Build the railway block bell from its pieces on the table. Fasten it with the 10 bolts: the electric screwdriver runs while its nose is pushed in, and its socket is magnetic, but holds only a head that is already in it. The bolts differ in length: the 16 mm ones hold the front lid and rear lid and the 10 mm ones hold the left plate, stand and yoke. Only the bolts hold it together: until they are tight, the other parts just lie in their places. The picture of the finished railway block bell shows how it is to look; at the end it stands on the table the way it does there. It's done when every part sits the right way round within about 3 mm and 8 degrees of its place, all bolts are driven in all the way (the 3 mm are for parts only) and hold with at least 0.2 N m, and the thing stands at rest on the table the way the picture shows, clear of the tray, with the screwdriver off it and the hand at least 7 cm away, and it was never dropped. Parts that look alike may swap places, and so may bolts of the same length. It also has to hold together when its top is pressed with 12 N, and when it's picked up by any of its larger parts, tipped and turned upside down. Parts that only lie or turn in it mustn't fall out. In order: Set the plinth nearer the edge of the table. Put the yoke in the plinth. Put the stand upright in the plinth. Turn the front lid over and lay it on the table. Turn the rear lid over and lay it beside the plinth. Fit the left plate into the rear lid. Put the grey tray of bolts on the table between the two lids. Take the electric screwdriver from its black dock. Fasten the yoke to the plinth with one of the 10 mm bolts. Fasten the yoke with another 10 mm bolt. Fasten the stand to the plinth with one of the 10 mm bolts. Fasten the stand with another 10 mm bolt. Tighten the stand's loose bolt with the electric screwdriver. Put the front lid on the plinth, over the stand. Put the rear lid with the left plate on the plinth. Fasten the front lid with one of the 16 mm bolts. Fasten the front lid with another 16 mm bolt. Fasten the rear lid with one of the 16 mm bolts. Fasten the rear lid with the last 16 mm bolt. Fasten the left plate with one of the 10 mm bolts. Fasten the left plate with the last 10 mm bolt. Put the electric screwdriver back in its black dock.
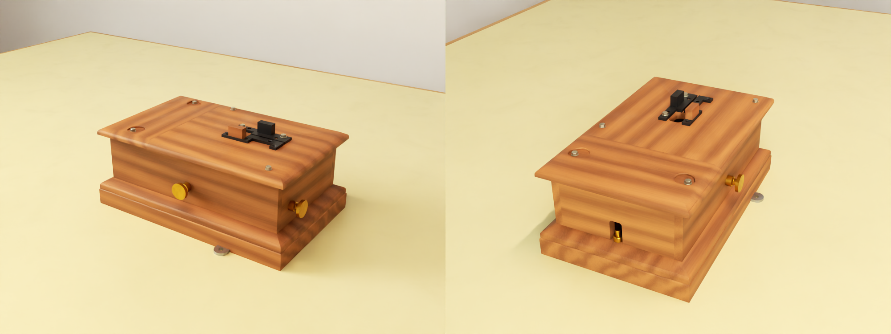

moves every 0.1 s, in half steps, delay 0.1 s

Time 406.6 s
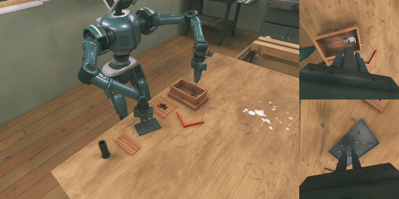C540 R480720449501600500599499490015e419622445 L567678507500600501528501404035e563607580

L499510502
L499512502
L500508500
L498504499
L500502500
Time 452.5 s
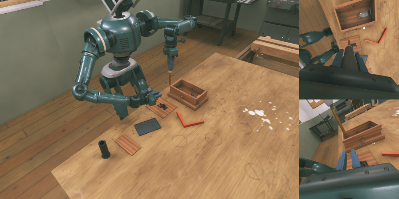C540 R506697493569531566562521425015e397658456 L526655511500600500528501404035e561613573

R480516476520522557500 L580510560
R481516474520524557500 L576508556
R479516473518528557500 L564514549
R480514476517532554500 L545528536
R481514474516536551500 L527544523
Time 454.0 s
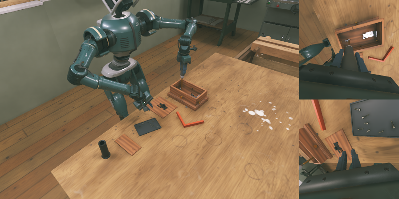C540 R490708472535588531421546460015e406623444 L547677527500600501528501404035e567624599

R477512472499554537500
R479512473498556534500e515494500
R480512471493558530500
R477512472490560526500e511502500
R477510472488558526500e511506500
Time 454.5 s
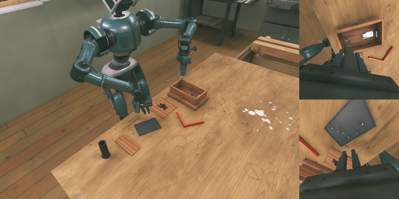C540 R484712465519597514402518505015e411619444 L547677527500600501528501404035e567624599

R477510472488558526500
R480510476489554524500
R485514480492544518500
R488528488494530513500
R492534494497518507500
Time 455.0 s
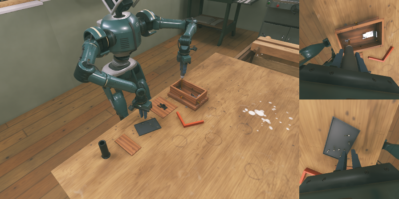C540 R479716458502600500414502550015e416620444 L547677527500600501528501404035e567625599

R496528498
R500518500
R500508500
hold
hold
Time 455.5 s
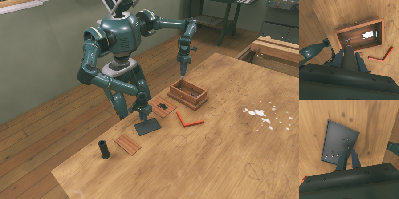C540 R479720458501600499415501553015e418623445 L547677527500600501528501404035e567625599

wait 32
L499502502
L499508502
R500500500499500502500 L498512504
L498512504
L499508502
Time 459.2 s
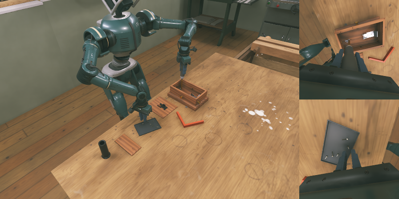C540 R479720458500600499415501553015e418623445 L547679527500600501528501404035e567625600

L500506500
L500504500
hold
L500500500
hold
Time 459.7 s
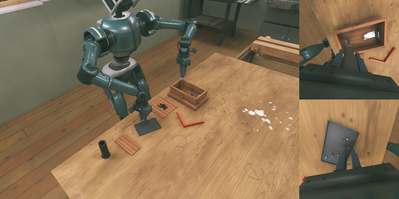C540 R479720458500600499415500553015e418623445 L547681528500600501528501404035e567626600

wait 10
L500500500
L500502500
L499504502
hold
hold
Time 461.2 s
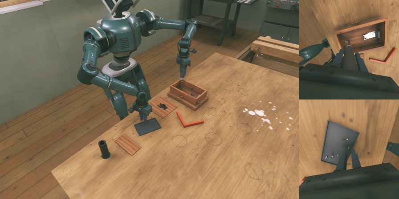C540 R479720458500600499415500553015e418623445 L547682528500600501528501404035e567627600

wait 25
L501498498
L501500498
L499500497
L499500497
L501498498
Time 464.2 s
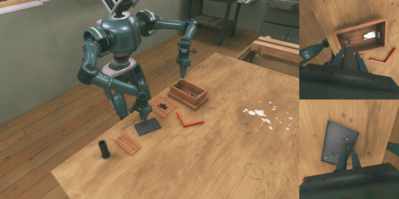C540 R479720458500600499415500553015e418623445 L547682527500600501528501404035e567627600

hold
L500498504
hold
hold
hold
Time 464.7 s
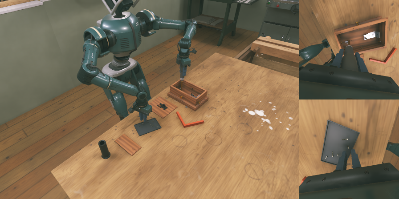C540 R479720458500600499415500553015e418623445 L547682528500600501528501404035e567627600

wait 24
L497498501
hold
L497500501
L497500501
hold
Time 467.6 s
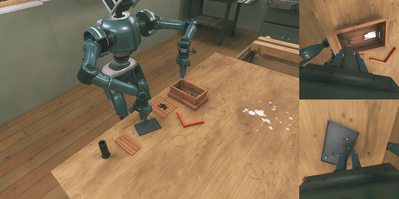C540 R479720458500600499415500553015e418623445 L546682528500600501528501404035e567627600

hold
L502498501
L504498500
hold
hold
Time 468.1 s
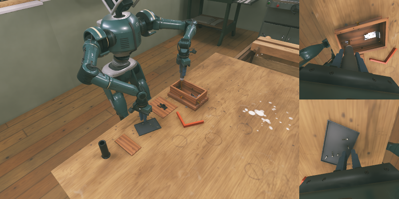C540 R479720458500600499415500553015e418623445 L547682528500600501528501404035e567627600

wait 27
L499498497
hold
L497498497
L499498497
L499498497
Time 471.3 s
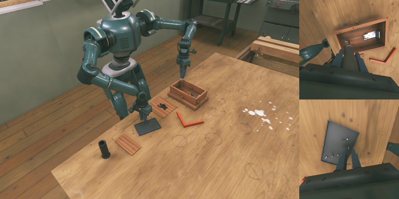C540 R479720458500600499415500553015e418623445 L546682527500600501528501404035e567627599

hold
L501498503
L502498505
hold
hold
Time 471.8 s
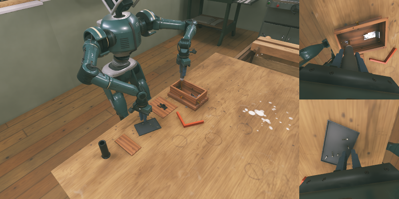C540 R479720458500600499415500553015e418623445 L547682528500600501528501404035e567627600

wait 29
L502498501
hold
L503500499
L503500499
hold
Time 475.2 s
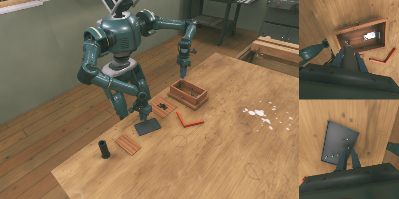C540 R479720458500600499415500553015e418623445 L547682528500600501528501404035e567627600

L502498501
hold
L497498501
L496498500
L496498500
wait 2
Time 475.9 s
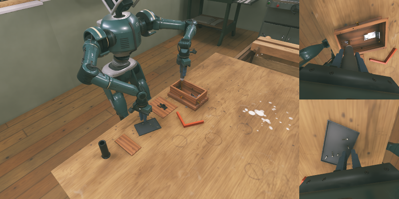C540 R479720458500600499415500553015e418623445 L547683528500600501528501404035e567627600

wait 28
L498498499
hold
L496498498
L497500497
L497500497
hold
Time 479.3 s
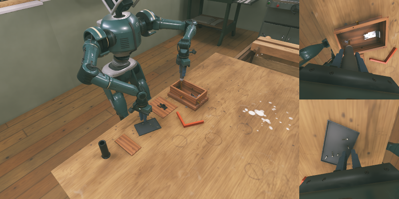C540 R479720458500600499415500553015e418623445 L546683527500600501528501404035e567627599

hold
hold
L503500503
L505500504
hold
hold
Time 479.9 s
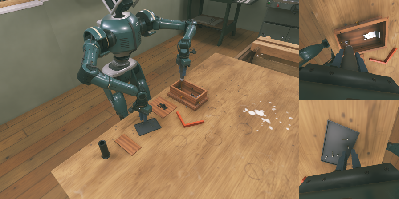C540 R479720458500600499415500553015e418623445 L547683528499600500528501404035e567627600

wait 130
L500498500
L500492500
L500484500
L500472500
L499468502
L495472506
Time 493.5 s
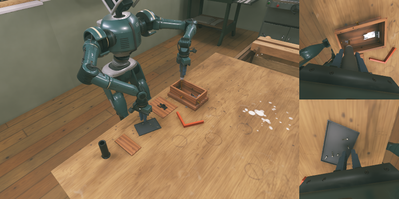C540 R479720458500600499415500553015e418623445 L547680528500600501528501404035e567626600

L491478511e503484508
Re500498500 L484488517
L480498520e500498515
L487510514
L494524508
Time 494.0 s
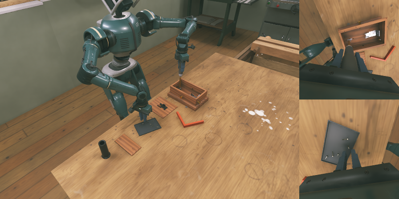C540 R479720458500600499415501553015e418622445 L544675531500600500528500404035e567623602

L497522501
L498518499
L500514500
L500510500
L500506500
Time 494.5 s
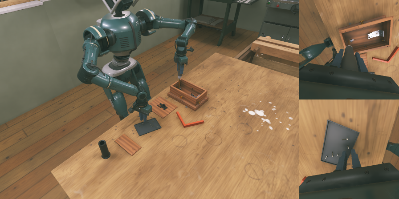C540 R479720458500600499415500553015e419622445 L543681532500600501528501404035e567626603

hold
hold
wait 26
L501496498
hold
L502498496
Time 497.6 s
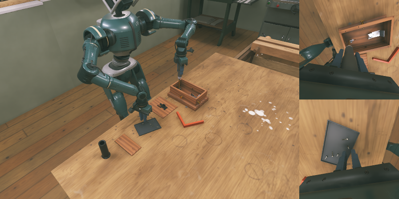C540 R479720458500600499415500553015e419622445 L543682532500600501528501404035e567626603

hold
L503498499
L503498499
hold
hold
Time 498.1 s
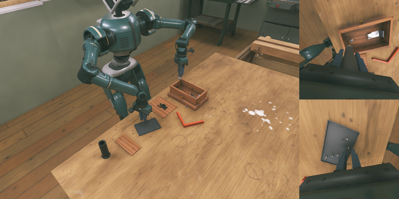C540 R479720458500600499415500553015e419622445 L543682531500600501528501404035e567626603

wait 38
L499498497
hold
hold
hold
hold
hold
hold
hold
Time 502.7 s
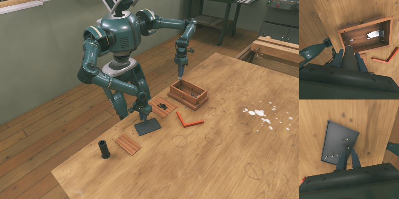C540 R479720458500600499415500553015e419622445 L543682531500600501528501404035e567626602

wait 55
R500496500
R500486500 L498496504
R501476503500496500500 L497490503
R504470511500486500500 L497478503
R513470519500474500500 L498466499
R522480530500458500500 L500454500
